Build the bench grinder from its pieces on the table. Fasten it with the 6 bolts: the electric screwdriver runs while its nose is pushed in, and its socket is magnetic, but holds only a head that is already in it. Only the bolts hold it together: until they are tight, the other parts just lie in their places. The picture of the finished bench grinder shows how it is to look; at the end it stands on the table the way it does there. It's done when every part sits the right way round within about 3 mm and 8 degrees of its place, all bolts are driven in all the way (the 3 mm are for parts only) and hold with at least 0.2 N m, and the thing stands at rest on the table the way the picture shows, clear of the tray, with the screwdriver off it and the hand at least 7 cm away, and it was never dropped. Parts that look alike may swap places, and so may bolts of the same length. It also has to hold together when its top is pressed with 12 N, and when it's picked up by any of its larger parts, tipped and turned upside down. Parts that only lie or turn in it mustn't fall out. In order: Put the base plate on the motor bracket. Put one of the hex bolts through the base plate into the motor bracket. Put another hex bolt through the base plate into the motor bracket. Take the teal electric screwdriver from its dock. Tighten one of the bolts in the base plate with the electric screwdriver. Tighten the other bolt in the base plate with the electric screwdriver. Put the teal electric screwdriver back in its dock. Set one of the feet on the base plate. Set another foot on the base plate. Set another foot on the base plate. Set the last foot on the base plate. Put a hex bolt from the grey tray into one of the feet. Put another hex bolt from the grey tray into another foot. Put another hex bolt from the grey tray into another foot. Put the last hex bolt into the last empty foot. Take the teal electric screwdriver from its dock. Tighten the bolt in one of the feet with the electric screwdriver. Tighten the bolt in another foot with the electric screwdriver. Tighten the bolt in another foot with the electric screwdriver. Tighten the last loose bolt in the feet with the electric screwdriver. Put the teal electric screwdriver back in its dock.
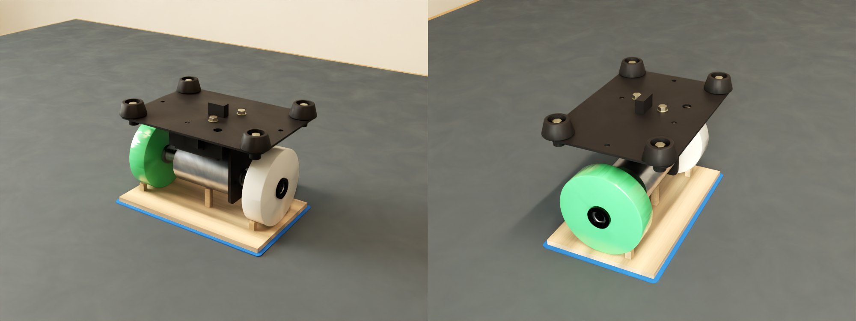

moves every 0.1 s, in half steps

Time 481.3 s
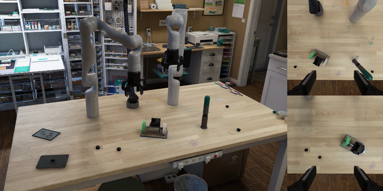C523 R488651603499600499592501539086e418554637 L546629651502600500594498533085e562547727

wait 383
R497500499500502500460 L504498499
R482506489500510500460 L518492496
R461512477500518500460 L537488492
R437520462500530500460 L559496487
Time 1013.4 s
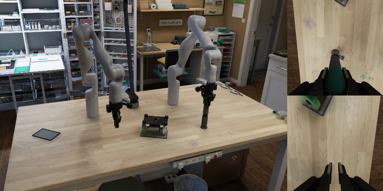C523 R464687573499600500540500408015e412563618 L605678637500600502465498594038e588556701

hold
L500500500
hold
L500492500
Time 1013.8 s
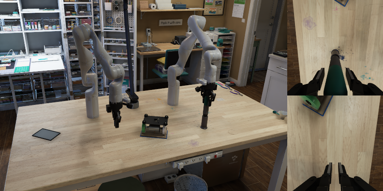C523 R464687573499600500540500408015e412563618 L605678637500600502465498594052e588556701

L500478500
L500458500
L500440500
L500428500
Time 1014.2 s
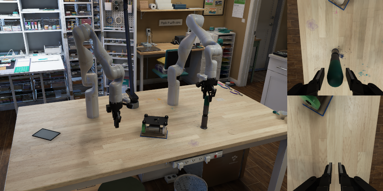C523 R464687573499600500540500408015e412563618 L605668637500600502465498594052e586554704

L500426500
L501438502
L501454502
L500470500
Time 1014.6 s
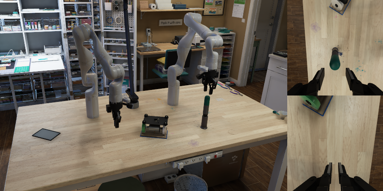C523 R464687573499600500540500408015e412563618 L605656637500600502465498594052e583552709

hold
hold
hold
L500500500
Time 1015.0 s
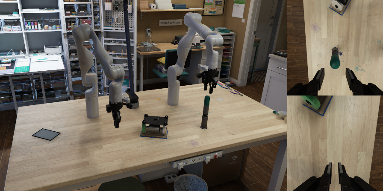C523 R464687573499600500540500408015e412563618 L604655637500600502465498594052e583552709

hold
hold
hold
hold
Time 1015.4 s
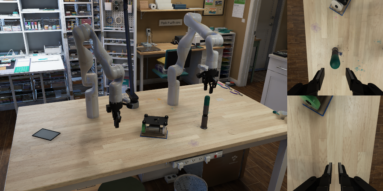C523 R464687573499600500540500408015e412563618 L604655637500600502465498594052e583552709

hold
hold
hold
hold
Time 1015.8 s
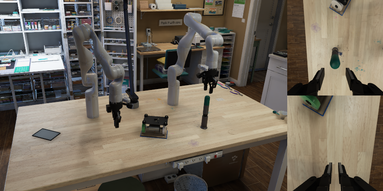C523 R464687573499600500540500408015e412563618 L604655637500600502465498594052e583552709

done
